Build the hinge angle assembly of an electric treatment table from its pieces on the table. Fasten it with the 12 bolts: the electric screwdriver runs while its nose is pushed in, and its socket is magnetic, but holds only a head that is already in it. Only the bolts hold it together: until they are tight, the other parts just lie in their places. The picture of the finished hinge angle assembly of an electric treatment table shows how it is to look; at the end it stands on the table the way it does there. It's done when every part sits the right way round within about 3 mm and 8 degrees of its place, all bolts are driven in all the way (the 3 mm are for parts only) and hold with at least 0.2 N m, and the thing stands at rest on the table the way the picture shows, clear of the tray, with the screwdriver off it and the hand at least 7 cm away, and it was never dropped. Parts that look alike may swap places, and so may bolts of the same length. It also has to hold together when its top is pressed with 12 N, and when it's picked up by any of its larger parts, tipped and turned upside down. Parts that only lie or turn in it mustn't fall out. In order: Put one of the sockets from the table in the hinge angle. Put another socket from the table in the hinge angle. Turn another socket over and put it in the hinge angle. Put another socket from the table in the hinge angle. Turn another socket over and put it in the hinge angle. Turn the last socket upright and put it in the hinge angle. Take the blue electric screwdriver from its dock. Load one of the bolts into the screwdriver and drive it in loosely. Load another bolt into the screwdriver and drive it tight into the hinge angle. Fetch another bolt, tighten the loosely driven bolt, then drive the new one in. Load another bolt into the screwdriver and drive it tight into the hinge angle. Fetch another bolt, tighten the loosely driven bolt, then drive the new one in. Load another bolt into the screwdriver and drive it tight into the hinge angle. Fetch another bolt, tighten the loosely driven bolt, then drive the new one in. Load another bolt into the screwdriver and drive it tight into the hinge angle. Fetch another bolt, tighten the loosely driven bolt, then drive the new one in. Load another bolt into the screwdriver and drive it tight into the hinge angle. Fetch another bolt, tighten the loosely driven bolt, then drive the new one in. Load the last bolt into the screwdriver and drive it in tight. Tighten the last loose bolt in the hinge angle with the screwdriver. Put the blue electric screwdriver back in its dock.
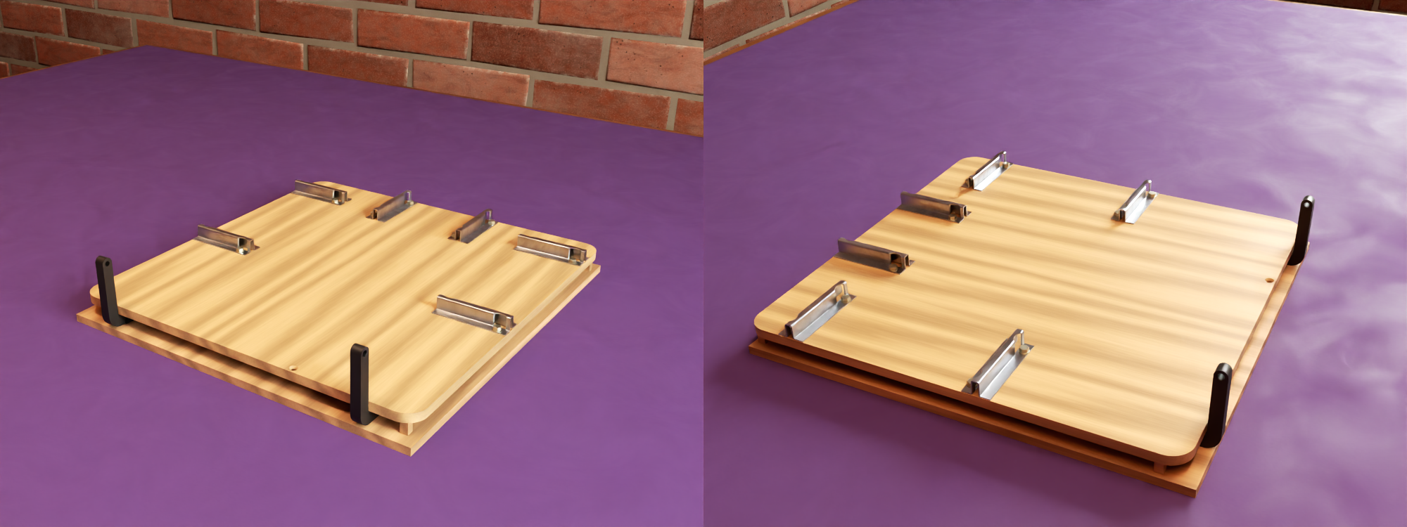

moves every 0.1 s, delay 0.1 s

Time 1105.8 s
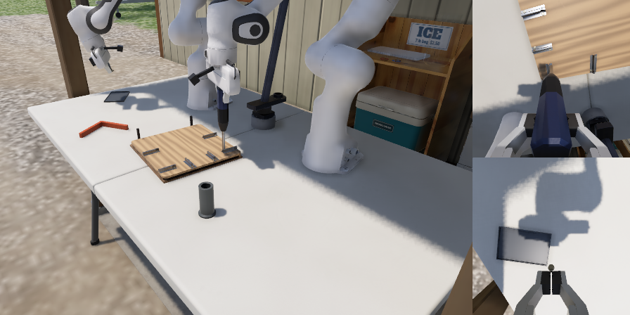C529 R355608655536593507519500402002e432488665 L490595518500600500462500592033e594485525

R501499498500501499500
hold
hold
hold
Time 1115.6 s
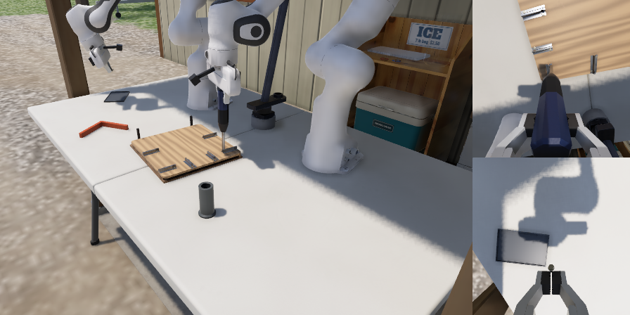C529 R356608654538592506518499402002e432488665 L490595518499600500462500593033e594485525

hold
hold
hold
hold
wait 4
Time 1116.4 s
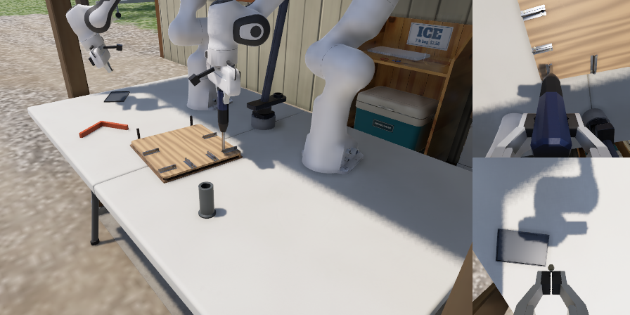C529 R356608654538592506518499402002e432488665 L490595518499600500462500593033e593485525

hold
hold
hold
hold
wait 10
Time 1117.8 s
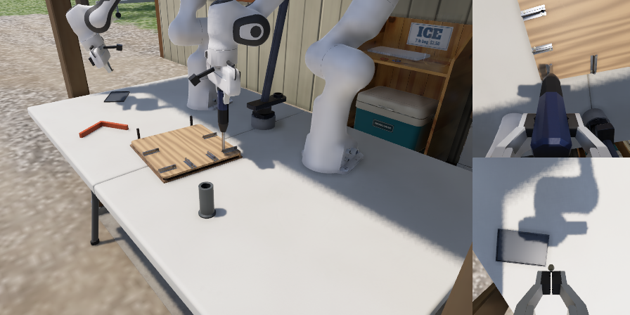C529 R356608654538592506518499402002e432488665 L490595518499600500462500593033e593485525

hold
hold
hold
hold
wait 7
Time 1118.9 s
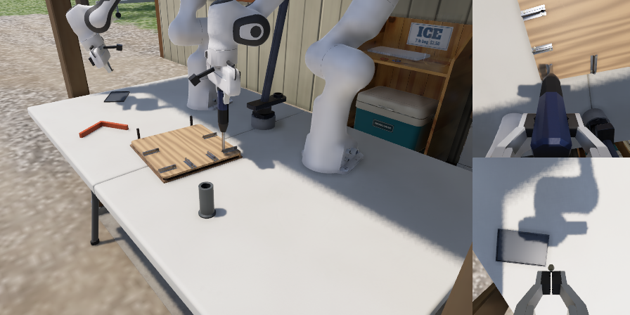C529 R356608654538592506518499402002e432488665 L490595518499600500462500593033e593485525

hold
R502499498500502500500 L500500500501498499500
R506498492500505499500e503498497 L500500500501494499500
R510497485500507498500 L500494500501492499500
R514496479500510497500 L500481500501493499500
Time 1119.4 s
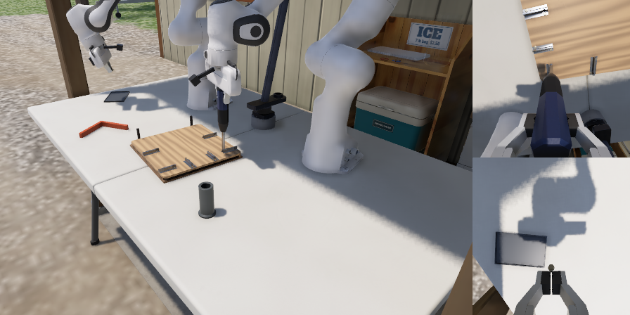C529 R357607652539592504513499401002e432488664 L490595518499600500457499590033e593485526

R517494473500513496500 L495469502
R520494468500516495500 L486464504501500500500
R522494464500517494500 L476465508501502501500
R523493462499517493500 L465466513502504501500
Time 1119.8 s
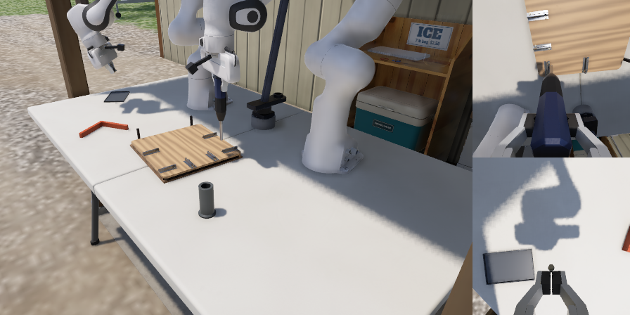C529 R364605640544590497493500400002e435485656 L487584519500600502453499589033e597487527

R523493461498517493500 L458468515503504501500
R522494461498518493500 L454470514504504500500
R522495460497518492500e514499466 L453472512504504501500
R521495459496518492500 L452474510503504501500
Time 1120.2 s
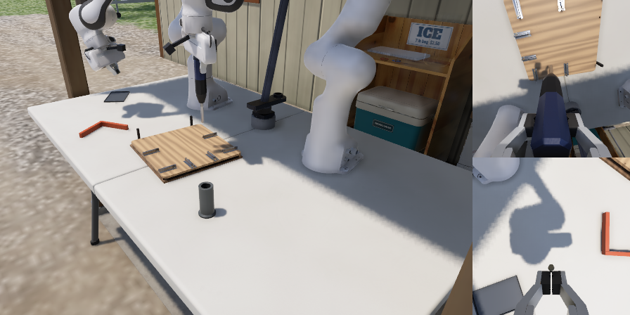C529 R374603624550585483468500405002e441483641 L469571526500600505459495591033e586483523

R520495457496517492500 L452475508502504501500
R520495456495517492500 L452475507502504501500
R520496455494517492500e513501484 L452476506502503501500
R519497454494516492500 L451477504501502501500
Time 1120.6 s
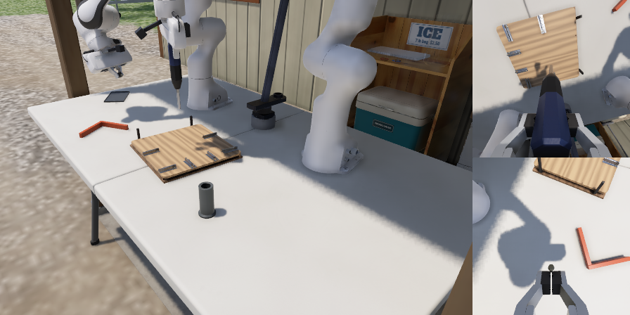C529 R382601606552578466445500416002e447484630 L450561529500600508464493593033e568482517

R516498453493516492500e507501493 L450479503501502501500
R515499451492516492500 L449481502500502501500
R515499450491516492500 L448483501500502501500
R514500449490515492500e497499506 L447484500499502501500
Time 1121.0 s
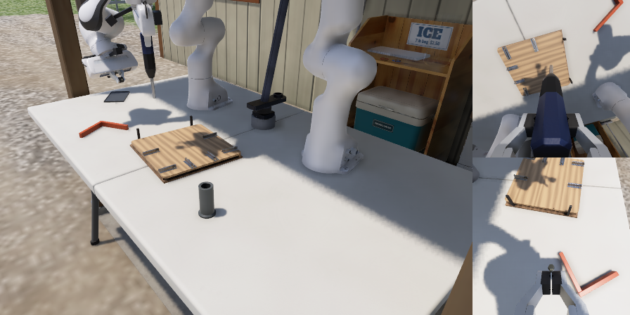C529 R388600586551568447428500431002e451484626 L429553530500600508467493594033e549485508

R513501449490515492500 L447485499498502501500
R511501448489515493500 L448488500497502501500
R509502447487514493500e447503558 L452491501497501501500
R507503446487513494500e430515562 L459495501497501501500
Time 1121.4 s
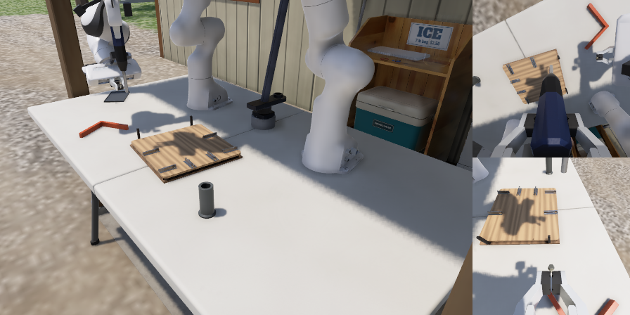C529 R393601565544554428415500448002e446483632 L407547530500600504469496595033e527496503

R506506447487512493500 L470499501497501501500
R506505448487511494500 L484505500
R504507453488510495500 L494506501
R503506460490509496500 L498503500
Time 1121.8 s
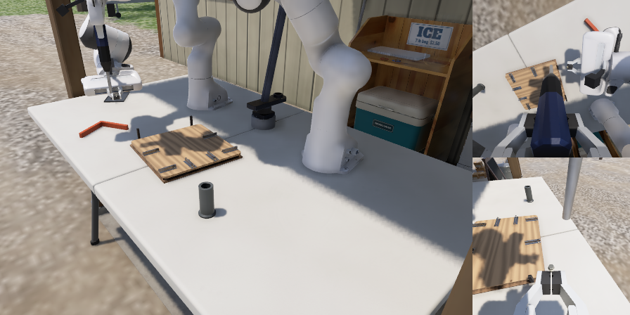C529 R396602543536535413408500462002e418493651 L397548531500600501470499595033e513508505

R502504469493506497500
R501502479495504498500 L500498500
R500502488497503499500
R500501495
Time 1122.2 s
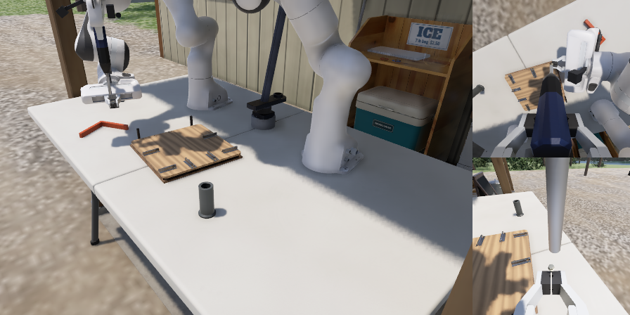C529 R396604532529525408405500470002e404503650 L396549531500600501470499595033e513508505

hold
R500500500
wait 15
L501502500500501500500
L501505499500503500500
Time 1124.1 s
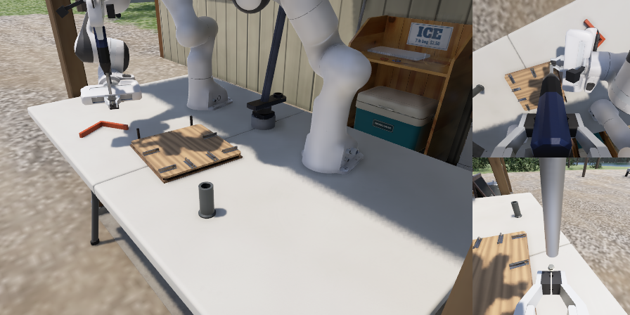C529 R396604531529525407404500471002e403504650 L396549531500600501470499595033e513508505

L501508499500506500500
L501509499500508500500
L501509500500506500500
L500507500500503500500
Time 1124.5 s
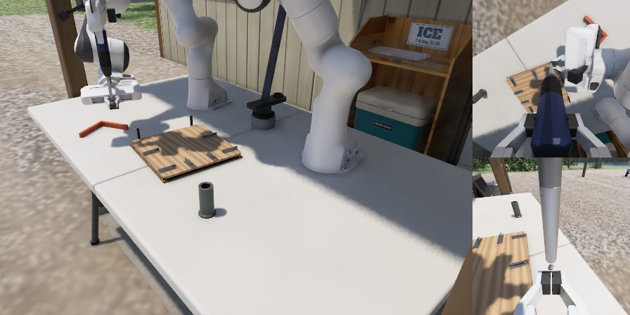C529 R396604531529525407404500471002e403504650 L397553530500600501478499597033e514508505

L500504500
L500503500
hold
L500501500
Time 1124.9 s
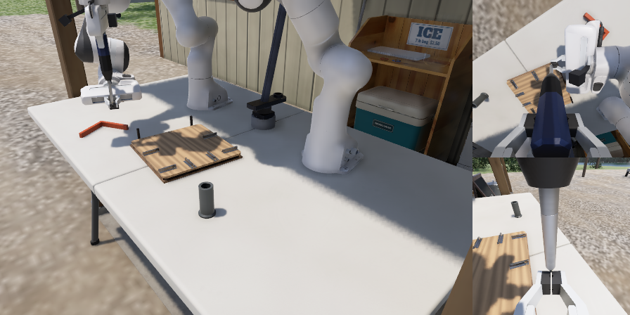C529 R396604531529525407404500471002e403504650 L397555530500600501480499598033e514508504

L500501500
L500502500
hold
R500499500
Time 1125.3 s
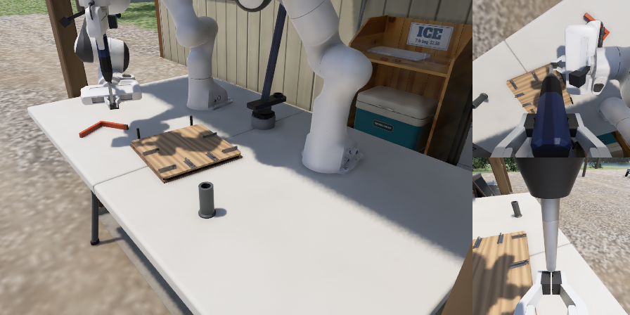C529 R396604531529525408404500470002e403504650 L397556530500600501480499598033e514507504

hold
hold
hold
R500499500499500500500
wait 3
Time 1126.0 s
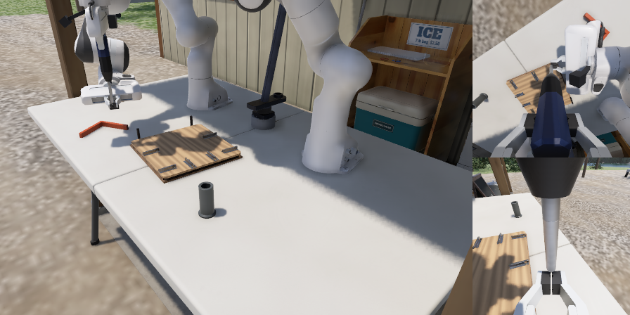C529 R396604531529525407404500471002e403504650 L397556530500600501480499598033e514508504

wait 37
R500499500500500499514
R500500500500500500510
hold
hold
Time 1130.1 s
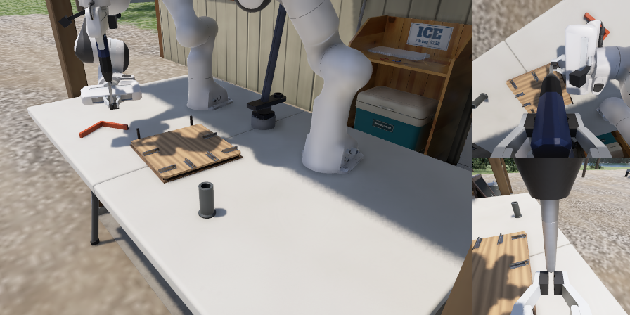C529 R396604531529525407404500470012e403504650 L397557530500600501480499598033e514508504

hold
hold
hold
hold
hold
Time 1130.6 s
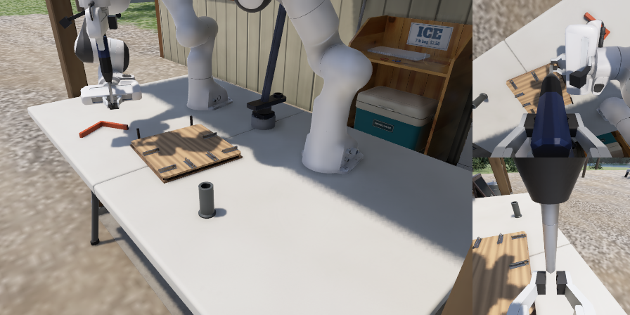C529 R396604531529525407404500471012e403504650 L397557530500600501480499598033e514508504

R499499504
R497497510500500500528
R496490517503498500500 L502495500
R498481522507496500500 L504490500
R502475523510494500500e552463500 L514490499
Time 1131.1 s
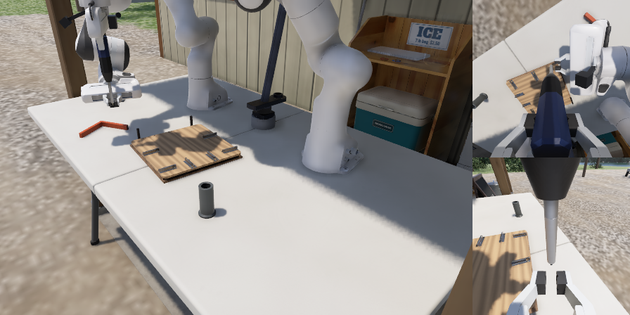C529 R395602535529526408405501470016e407501652 L397556530500600501480499598033e514507504

R504473521513493500500 L528499498
R506474519514493499500e560470491 L539507497500499500500
R508479519515493499500e541484507 L543511497
R506480520515494498500 L544511497500498500500
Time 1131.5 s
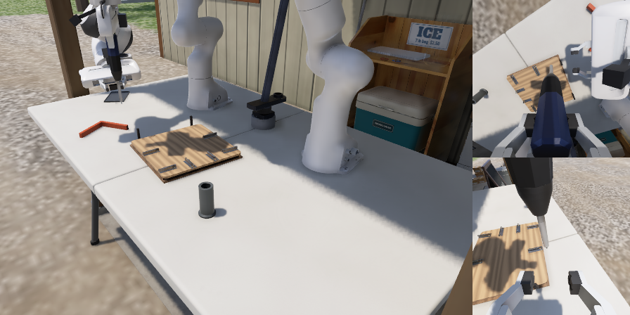C529 R397592544537541417408507462040e431486649 L407556530500600501480499598033e524498503

R504479520516494499500 L547512497
R501479521517495500500 L551513496499498499500
R499482523518496501500 L553514495
R497485524518497502500 L553514495499498499500
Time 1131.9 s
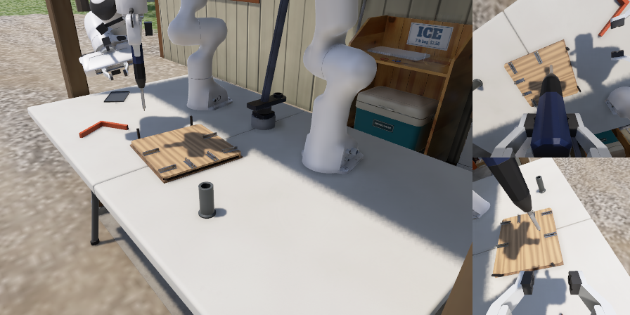C529 R399584552545558432411519458040e438485660 L426562528499600501478499597033e543487506

R495489524518498503500 L553514496
R494491524518498504500 L553514496500498500500
R492495524519499505500 L552514496
R491497524519501506500 L552514496499498499500
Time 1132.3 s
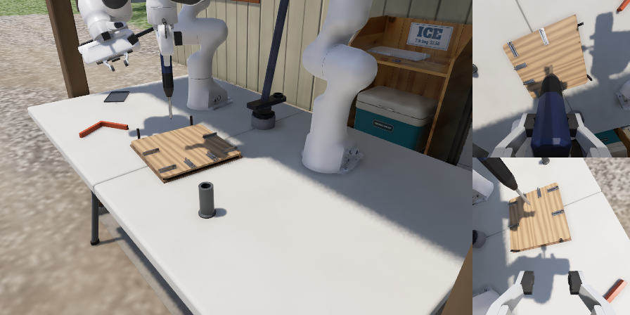C529 R397579562544575450412527461040e445485667 L448568526499600501475499597033e564482515

R490501523518502507500 L553515496
R489503522516503508500e506500504 L553514496499499499500
R488506520516504509500e502501505 L553514495500498499500
R487506520515505510500 L553514496
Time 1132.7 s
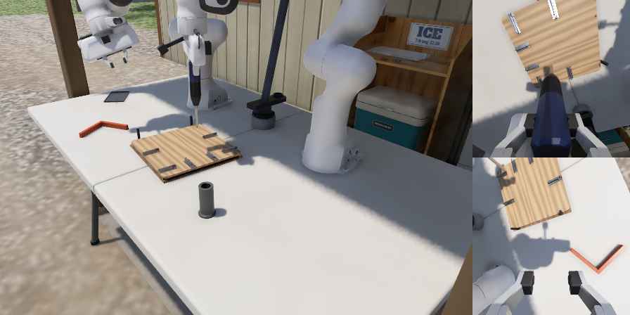C529 R393580572536588471408528471040e449484668 L470575524499600501473499596033e584483523

R488506519514507511500e504501507 L552513496500498499500
R489505519512508512500e504502510 L550513497
R490503517511508513500e505503512 L541515497499499499500
R491500516510508513500e506503511 L530518498
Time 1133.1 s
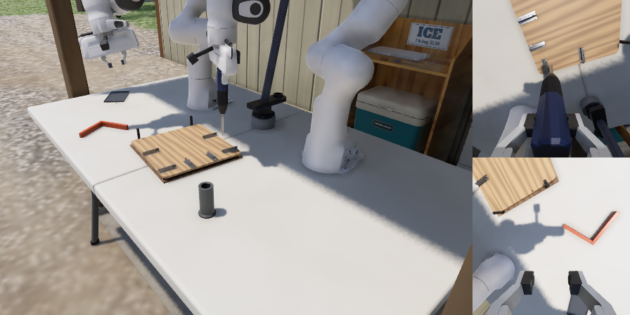C529 R389583581521597487403519486040e450485670 L492582522499600501471498596033e606490527

R492498514508508511500e505504512 L516516499
R494498511506506509500e503504512 L506512500
R496499508504504507500 L501506500
R497499505502503504500e499503507
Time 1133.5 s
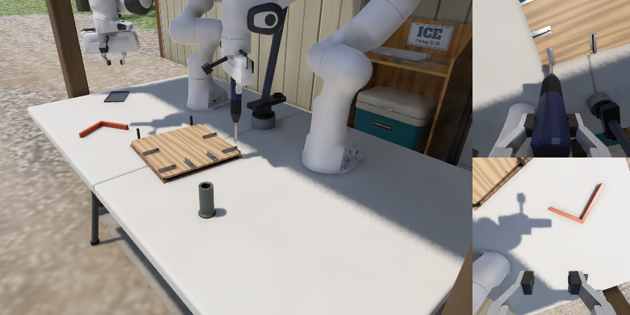C529 R385583587504600497400504498040e452486675 L500589521500600500470500595033e612492527

R498499502501501502500
hold
hold
hold
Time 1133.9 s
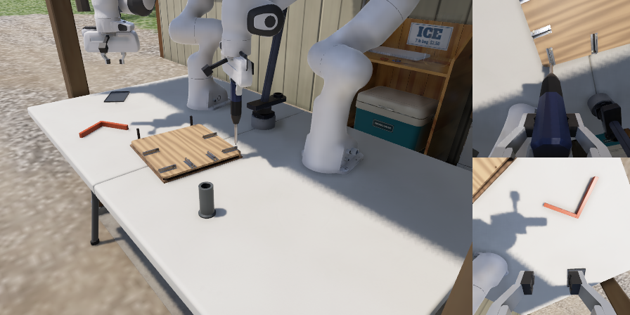C529 R385582588500600499400500501040e452487677 L500589521500600500470500596033e611492527

hold
hold
hold
hold
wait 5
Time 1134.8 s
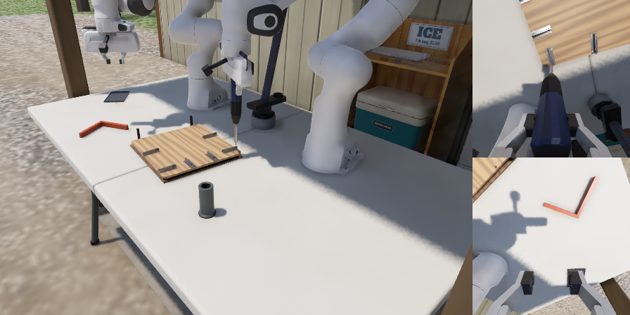C529 R385582588500600499400500501040e452487677 L500589521500600500470500596033e611492527

hold
hold
hold
hold
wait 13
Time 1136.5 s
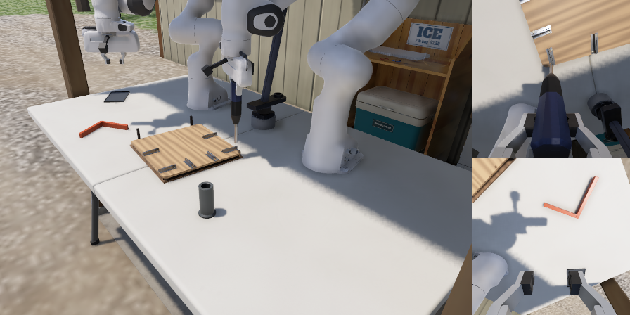C529 R385582588500600499400500501040e452487677 L500589521500600500470500595033e611492527

hold
hold
hold
hold
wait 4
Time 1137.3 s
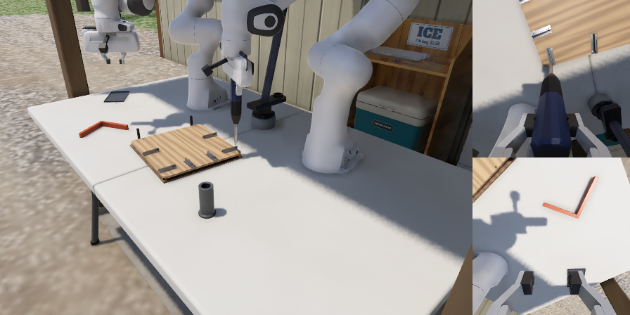C529 R385582588500600499400500501040e452487677 L500589521500600500470500596033e611492527

hold
hold
hold
hold
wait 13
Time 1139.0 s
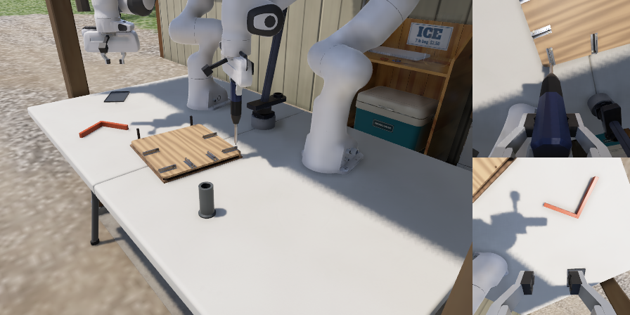C529 R385582588500600499400500501040e452487677 L500589521500600500470500596033e611492527

hold
hold
hold
hold
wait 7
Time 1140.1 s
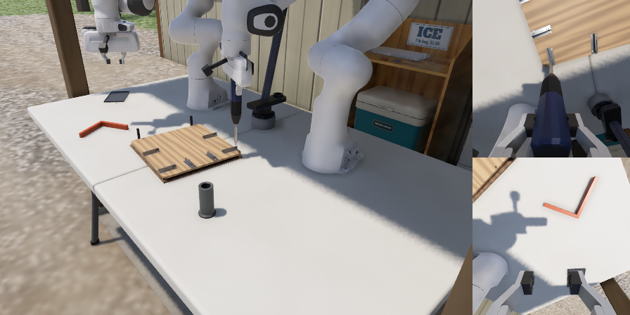C529 R385582588500600499400500501040e452487677 L500589521500600500470500596033e611492527

hold
L501503499
L501508498
L501510498
L500507499e494498503
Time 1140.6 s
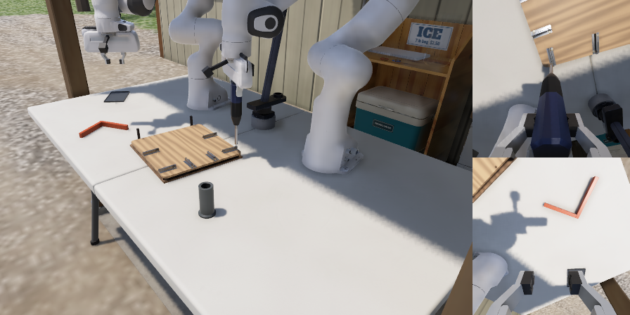C529 R385582588500600499400500501040e452487677 L501592521500600500470500595033e609491526

L500505500
L500503500
L500502501
L499500501
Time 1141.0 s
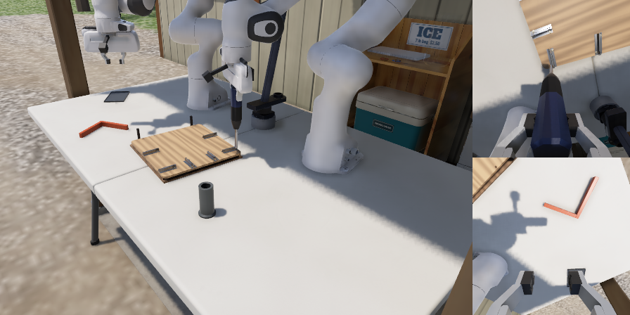C529 R385582588500600499400500501040e452487677 L501594521500600500470500596033e608491527

L499500502
hold
L499501501
L499501501
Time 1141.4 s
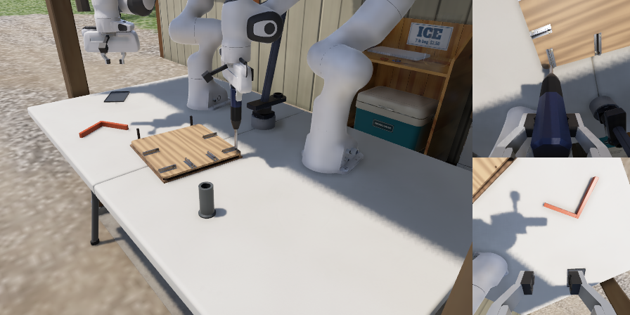C529 R385582588500600499400500501040e452487677 L500594521500600500470500595033e608491527

L500501501
L500501500
hold
hold
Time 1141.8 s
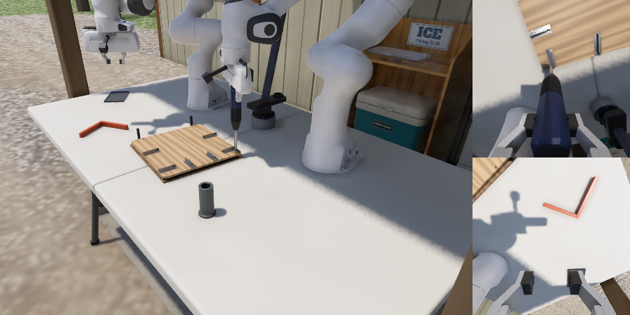C529 R385582588500600499400500501040e452487677 L500595521500600500470500596033e607490527

hold
hold
hold
hold
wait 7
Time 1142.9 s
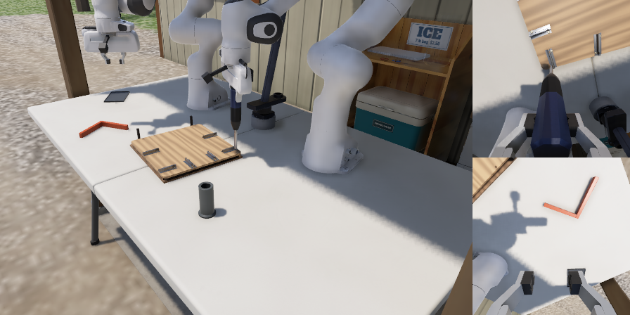C529 R385582588500600499400500501040e452487677 L500595521500600500470500596033e607490527

hold
hold
hold
hold
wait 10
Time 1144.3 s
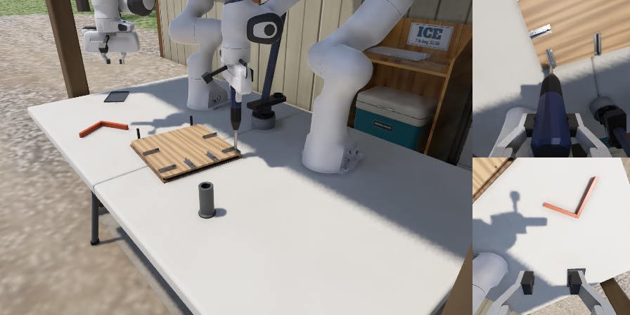C529 R385582588500600499400500501040e452487677 L500595521500600500470500596033e607490527

hold
hold
hold
hold
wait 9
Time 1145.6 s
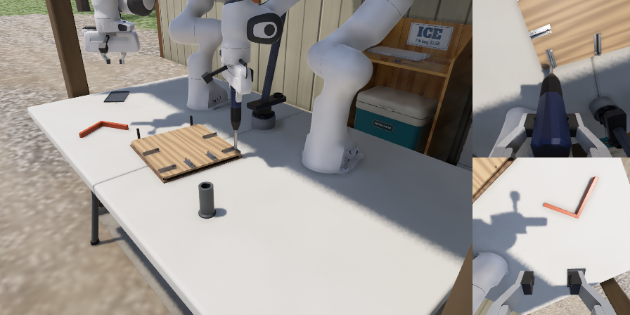C529 R385582588500600499400500501040e452487677 L500595521500600500470500596033e607490527

hold
hold
hold
hold
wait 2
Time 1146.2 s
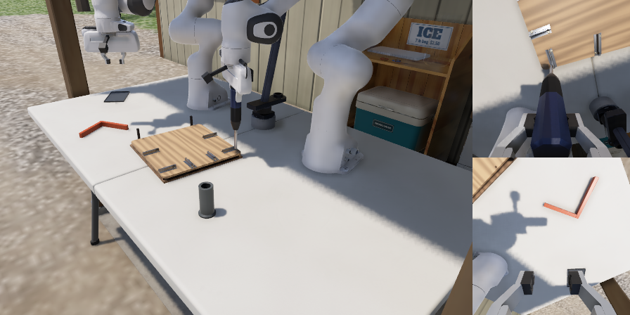C529 R385582588500600499400500501040e452487677 L500595521500600500470500596033e607490527

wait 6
L501501500
L501503501
L502504500
L501505500
L501504500
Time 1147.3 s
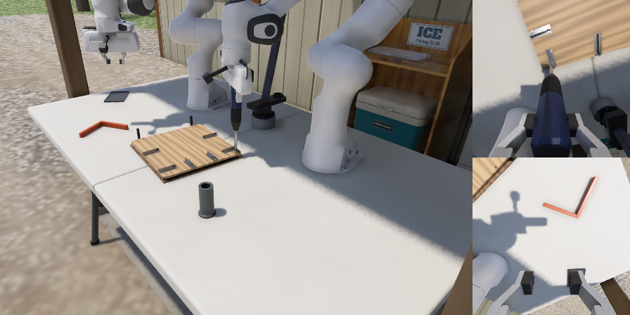C529 R385582588500600499400500501040e452487677 L500595521499600500470500595033e607490527

hold
L501503500
hold
hold
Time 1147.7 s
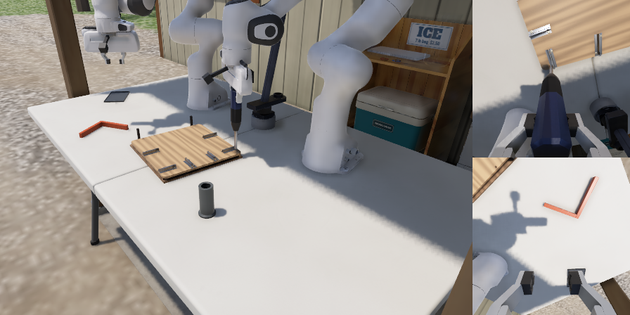C529 R385582588500600499400500501040e452487677 L500596521499600500470500595033e607490527

L501503500
L501504500
hold
hold
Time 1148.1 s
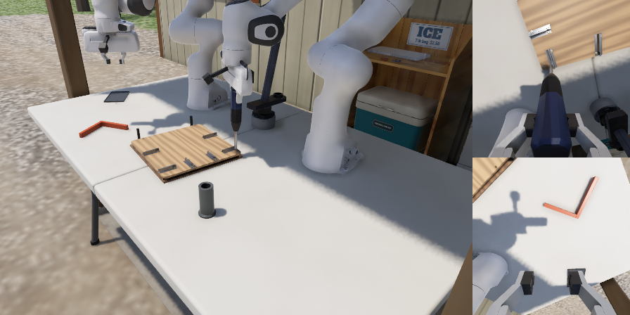C529 R385582588500600499400500501040e452487677 L501596521499600500470500595033e607490527

hold
L501504500
hold
hold
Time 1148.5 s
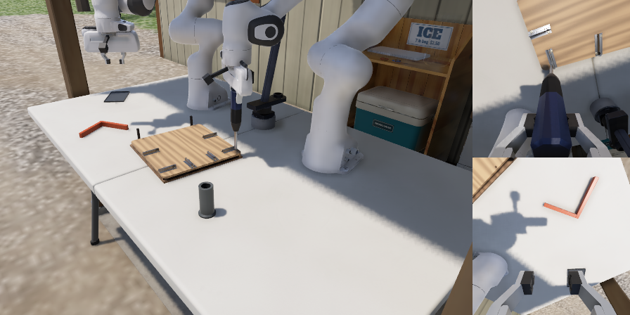C529 R385582588500600499400500501040e452487677 L500596521499600500470500595033e607490527

L501504500
hold
hold
L501504500
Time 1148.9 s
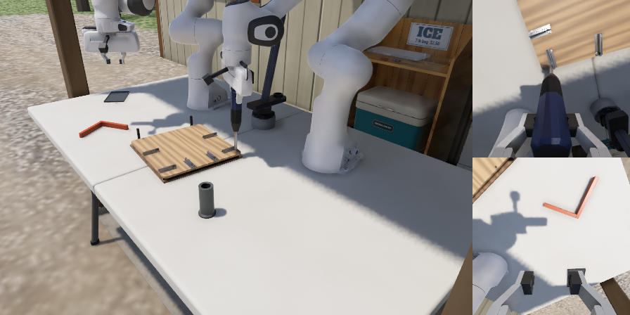C529 R385582588500600499400500501040e452487677 L500596521499600500470500595033e607490527

hold
hold
hold
hold
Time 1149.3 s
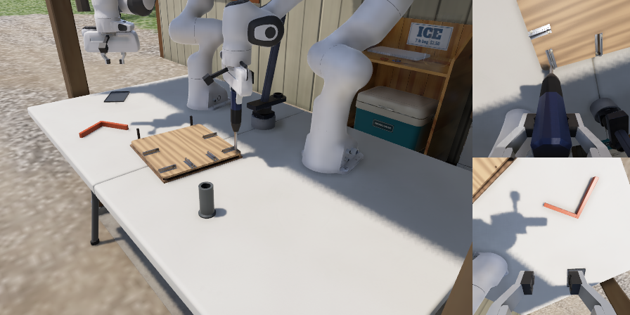C529 R385582588500600499400500501040e452487677 L500596521499600500470500595033e606490527

hold
hold
hold
hold
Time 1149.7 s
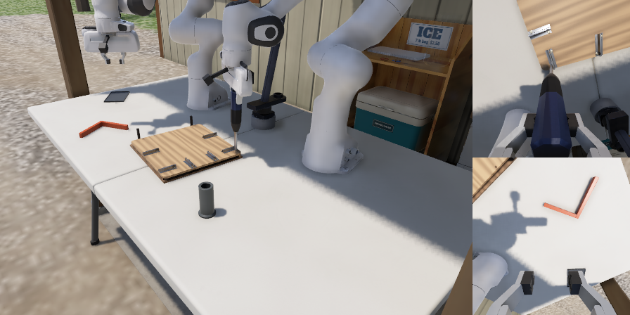C529 R385582588500600499400500501040e452487677 L500597521499600500470500595033e606490527

hold
hold
hold
hold
